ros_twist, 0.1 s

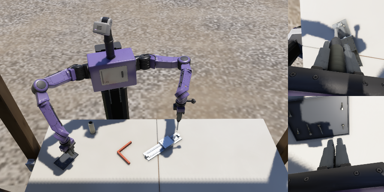R 493 -382 64, 4 9 -99, -72 69 4, 8. L 491 382 225, -1 0 -100, 97 -24 -1, 29. Base. Camera 1498 -100 1486, -70 16 -70, 24 97 -2

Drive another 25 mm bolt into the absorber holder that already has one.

right_twist: {linear: {x: 0.020, y: -0.054, z: -0.047}, angular: {x: 0.00, y: 0.00, z: 0.00}}
right_gripper: {position: 0.009}
left_twist: {linear: {x: 0.001, y: 0.005, z: -0.001}, angular: {x: 0.00, y: 0.00, z: 0.00}}
left_gripper: {position: 0.000}
cmd_vel: {linear: {x: 0.000, y: 0.000}, angular: {z: 0.00}}
